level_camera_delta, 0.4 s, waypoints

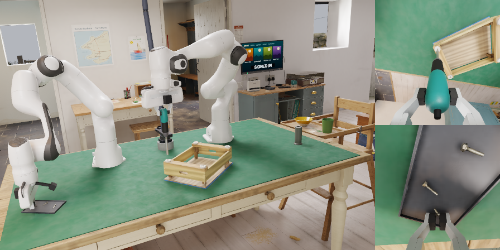R -693 633 1173, 0 100 1, 28 1 -96, 6. L -127 317 1379, 1 100 0, 82 0 58, 35. Camera 650, -2 27 96, 100 6 0

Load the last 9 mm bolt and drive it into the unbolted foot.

R499496500500500500515 L500499500500500500490
